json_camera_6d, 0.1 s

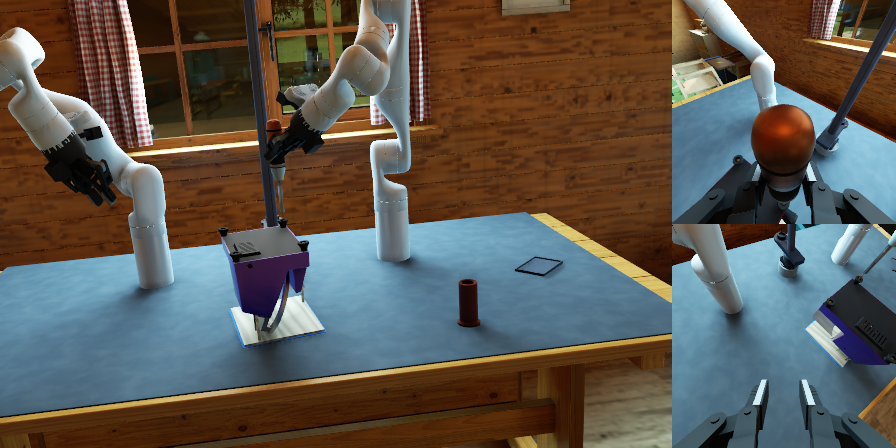R -489 -61 1352, 37 72 59, 88 -7 -48, 33. L -131 -164 1484, -60 44 67, 63 -25 73, 35. Camera 599, -8 -96 -27
{"right": {"position": [-0.489, -0.061, 1.352], "rotation": [0.302, -0.695, 0.652, 0.876, -0.067, -0.477], "gripper": 0.033}, "left": {"position": [-0.131, -0.164, 1.484], "rotation": [-0.494, -0.860, 0.128, 0.630, -0.253, 0.734], "gripper": 0.035}}

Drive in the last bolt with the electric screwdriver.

{"right": {"position": [-0.489, -0.061, 1.352], "rotation": [0.303, -0.695, 0.652, 0.876, -0.066, -0.477], "gripper": 0.033}, "left": {"position": [-0.132, -0.164, 1.483], "rotation": [-0.492, -0.861, 0.129, 0.631, -0.250, 0.734], "gripper": 0.001}}
